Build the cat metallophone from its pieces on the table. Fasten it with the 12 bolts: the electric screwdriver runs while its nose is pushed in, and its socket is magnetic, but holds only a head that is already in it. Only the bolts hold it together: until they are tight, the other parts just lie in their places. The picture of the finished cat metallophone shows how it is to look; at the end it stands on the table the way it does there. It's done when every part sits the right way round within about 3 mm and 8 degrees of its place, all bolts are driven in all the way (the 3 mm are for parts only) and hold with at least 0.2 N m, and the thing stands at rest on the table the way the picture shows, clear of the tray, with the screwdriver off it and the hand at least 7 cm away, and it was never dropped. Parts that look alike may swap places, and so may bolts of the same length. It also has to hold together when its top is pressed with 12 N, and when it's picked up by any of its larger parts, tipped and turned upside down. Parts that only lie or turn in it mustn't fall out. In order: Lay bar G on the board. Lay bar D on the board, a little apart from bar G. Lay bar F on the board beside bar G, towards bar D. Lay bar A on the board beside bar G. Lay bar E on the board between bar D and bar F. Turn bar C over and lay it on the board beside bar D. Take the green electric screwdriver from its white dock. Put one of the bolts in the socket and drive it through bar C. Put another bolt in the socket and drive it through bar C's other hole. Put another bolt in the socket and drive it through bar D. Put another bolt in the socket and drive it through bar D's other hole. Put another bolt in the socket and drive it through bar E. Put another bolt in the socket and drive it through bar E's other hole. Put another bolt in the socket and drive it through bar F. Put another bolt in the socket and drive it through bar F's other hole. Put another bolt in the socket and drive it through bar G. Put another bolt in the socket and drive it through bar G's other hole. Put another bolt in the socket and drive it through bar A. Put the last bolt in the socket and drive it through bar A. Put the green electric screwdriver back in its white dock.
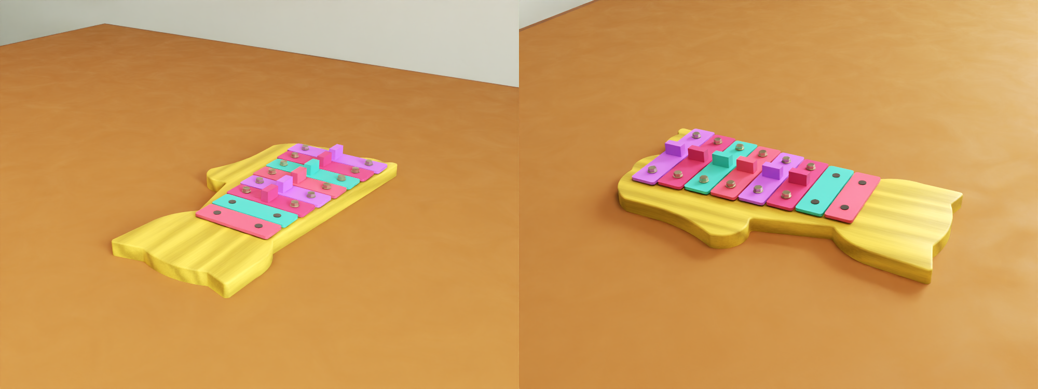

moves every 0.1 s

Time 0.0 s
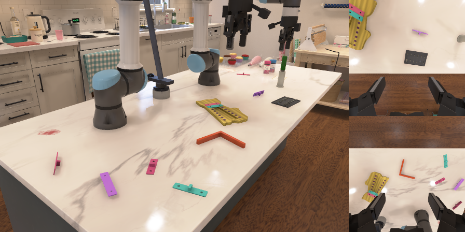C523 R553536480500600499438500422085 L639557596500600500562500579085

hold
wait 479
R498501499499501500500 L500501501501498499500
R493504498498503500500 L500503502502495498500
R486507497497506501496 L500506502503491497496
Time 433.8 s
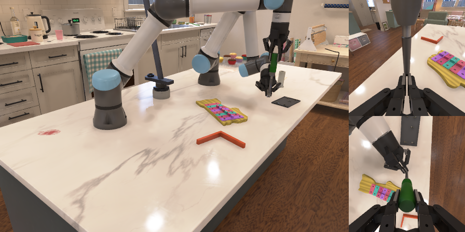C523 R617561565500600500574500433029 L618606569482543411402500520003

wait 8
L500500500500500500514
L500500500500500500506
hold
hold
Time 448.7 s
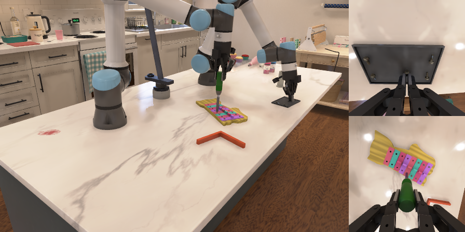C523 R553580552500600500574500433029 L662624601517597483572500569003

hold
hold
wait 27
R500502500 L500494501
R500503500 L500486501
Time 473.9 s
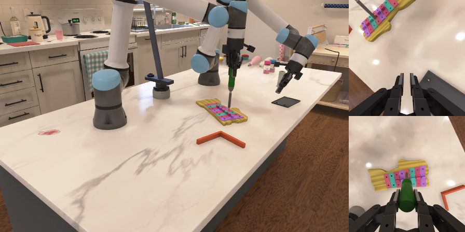C523 R568578558500600500524500403029 L637607587450584480518533593013

L507502508498513487500
L507502507498513487496
L507503508498513487500
L507502508498513487500
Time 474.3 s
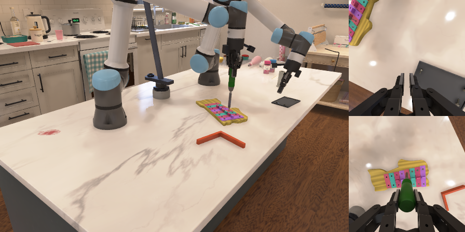C523 R568578558500600500524500403029 L640608591466593486545529584011

L507503508498512487500
L507504508498513487500
L507506507498513487500
L506510506498512487500
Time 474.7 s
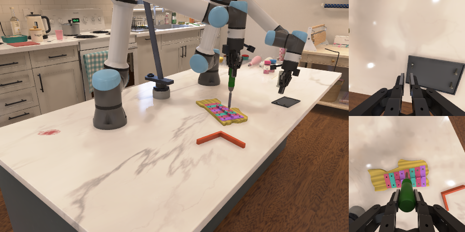C523 R568578558500600500524500403029 L644611594482598488566521572011

L504516504498510489500
L503522501499507493500
L501524500499504496500
L499519500500502498500
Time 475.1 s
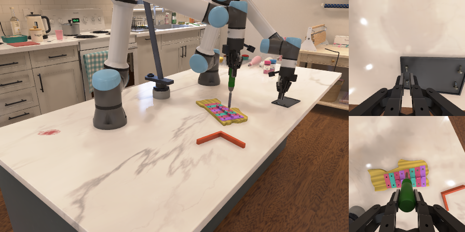C523 R568578558500600500524500403029 L644619595489599488574516566011

L499510499
hold
L500501500
hold
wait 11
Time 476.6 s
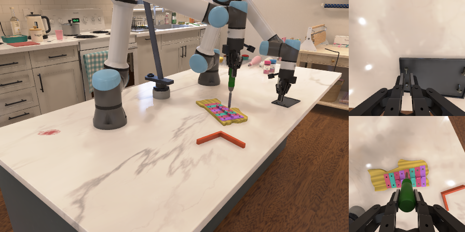C523 R568578558500600500524500403029 L644621595490599488574515565011

hold
hold
hold
hold
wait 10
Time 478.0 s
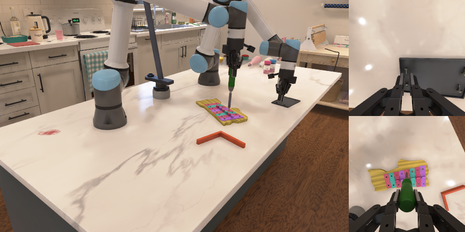C523 R568578558500600500524500403029 L644621595490599488574515565011

hold
hold
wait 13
L500502500
L499504499
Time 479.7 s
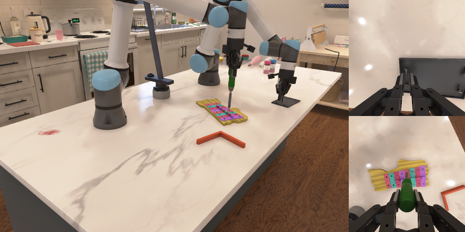C523 R568578558500600500524500403029 L644622595490599488574515565011

L499505499
R499500500 L499505499
L499505499
R500500500 L499504499
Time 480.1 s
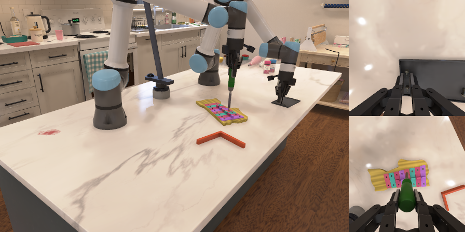C523 R568578558500600500524500403029 L644624594490599488574515565011

R501501500
hold
hold
L500501500500500500495
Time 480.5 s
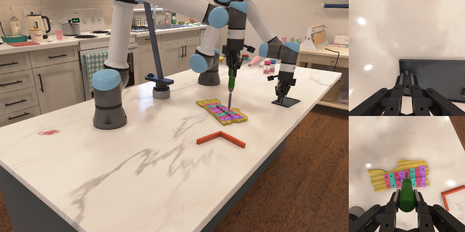C523 R568578558500600500524500403029 L644624594490599488574515565011

R500500500 L500501500500500500495
R499501500
R499501500
R500501500
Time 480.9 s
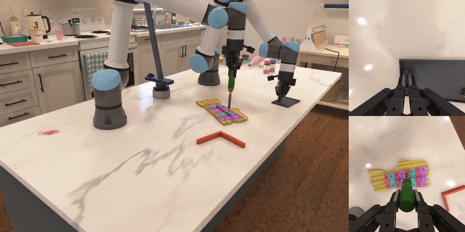C523 R568579558500600500524500403029 L644624594490599488574515565003

hold
hold
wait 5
L501501500501501498500
L502501502503501495500
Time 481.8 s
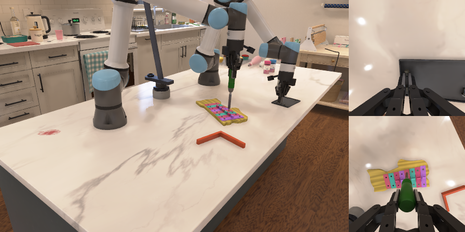C523 R568579558500600500524500403029 L644624594491599489575514565003

L503500503505502493500
L503500503506502492500
L503500502505501493503
L501500501503501496500
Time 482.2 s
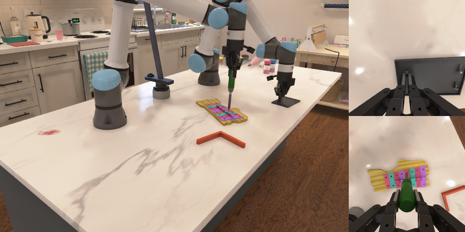C523 R568579558500600500524500403029 L645624595501600496577502564009

hold
L500501500
hold
L500501500
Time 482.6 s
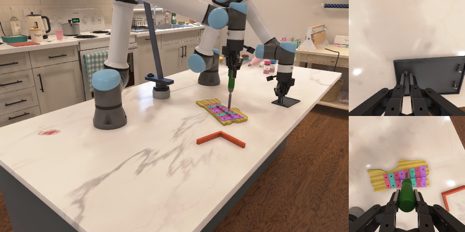C523 R568579558500600500524500403029 L645624596502600497577500563008

hold
hold
L500500500500500500492
hold
hold
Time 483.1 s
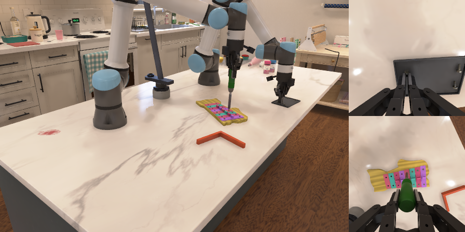C523 R568579558500600500524500403029 L645624596502600497577500563003

hold
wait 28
L500499500
R500501500 L500494500
R500502500 L500487500
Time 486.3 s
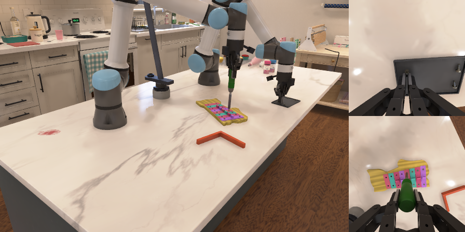C523 R568579558500600500524500403029 L645624596502600497577500563003

R500503500 L500477499501499502500
R500503500 L498468498501497504500
R500503500 L495470495501493508500
R500504500 L493477492501490511500
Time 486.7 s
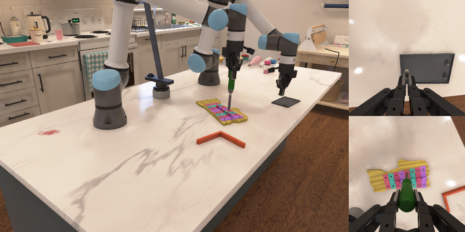C523 R568580558500600500524500403029 L644612594497600498574504567003

R500505499 L492487492501489514500
R500506500 L492492492501488514500
R500506500 L492496493501488514500
R500505500 L492497492501488514500
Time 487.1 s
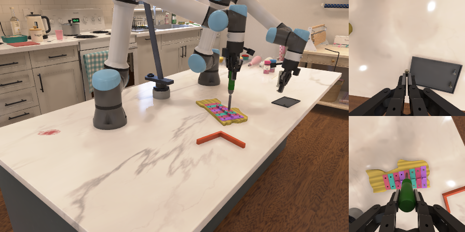C523 R568581558500600500524500403029 L640607591478597497559516579003

R500505500 L492499492501488514500
L492499492501489514500
R500505500 L491501492501489515500
L491501492501488514500
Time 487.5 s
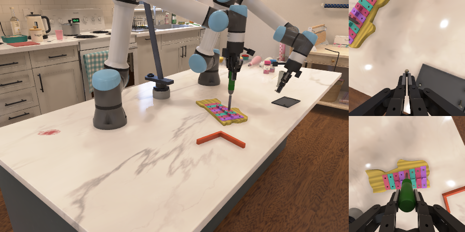C523 R569581558500600500524500403029 L637607587459591493540525588003

R500505500 L492501492501488514500
R499505500 L492500491501488514500
L492501491501488514500
R499505500 L492501492501488514500
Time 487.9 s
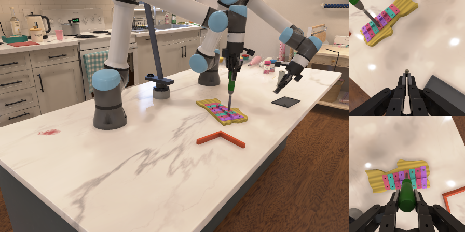C523 R568582558500600500524500403029 L633607583443581486517529594003

L492501492500488514500
R499506500 L492500491500488514500
L492500491501488514500
L493500491501488514500
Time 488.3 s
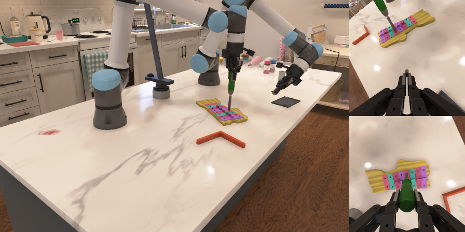C523 R568582558500600500524500403029 L630607580433570476497529596003

L493500491501488514500
L492500492501488514500
L492499492501488514500
L493499491500488513500
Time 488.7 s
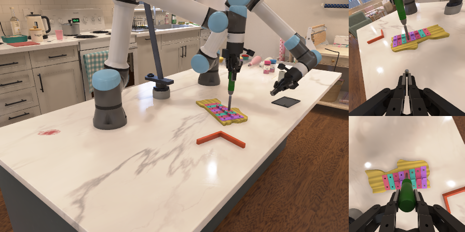C523 R568582558500600500524500403029 L626606576424554463471523593003

L494500491500489513500
L494500491501488514500
L493500492501488514500
L492500492501488513500
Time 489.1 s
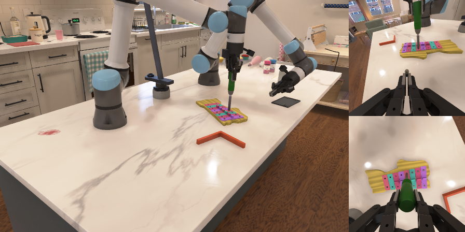C523 R568582558500600500524500403029 L624606572422540452454516587003

L493501491501488513500
L494501492500489512500
L494501494500491511500
L495500495501493509500
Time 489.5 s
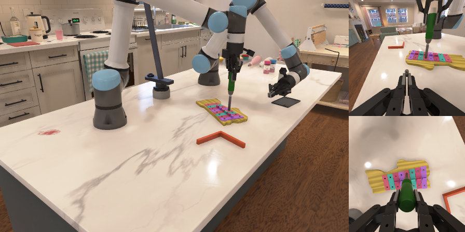C523 R568582558500600500524500403029 L620607568426525438437503577003

L498500497501495505500
L499500499
hold
hold
